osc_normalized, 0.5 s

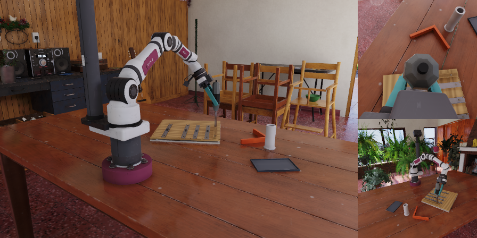R 566 -6 148, 19 -51 -84, -94 -35 0, 34. Camera -596 -710 457, 75 60 -28, 63 -78 -1

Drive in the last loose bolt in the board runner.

[-0.001, 0.001, -0.005, 0.000, 0.000, 0.000, 0.50]
